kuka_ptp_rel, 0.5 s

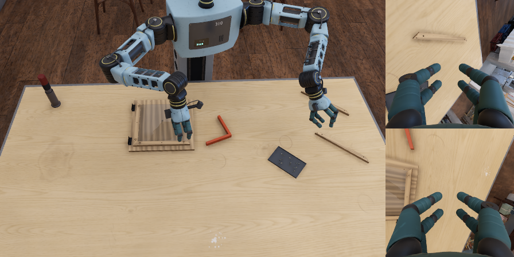R joints 86 56 -72 102 -102 92 -137, 543 -258 1018, 31 1 -95, 95 0 31, 26, tips 19 -21 131, 19 21 131, -19 21 131, -19 -21 131. L joints 101 59 -113 98 53 -65 -89, 609 374 925, 54 33 -77, 58 52 63, 32, tips 19 24 131, 19 -24 131, -19 -24 131, -19 24 131. Torso joints 662. Base. Camera 1198 -435 1995, -56 19 -81, 31 95 1

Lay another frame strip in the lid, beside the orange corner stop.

R: PTP_REL {A1 0.12, A2 -0.17, A3 0.03, A4 -0.15, A5 0.04, A6 0.14, A7 0.01}
R: GRIP(25.8)
L: PTP_REL {A1 0.81, A2 -2.31, A3 -6.99, A4 -3.62, A5 -5.65, A6 4.19, A7 -14.19}
L: GRIP(31.6)
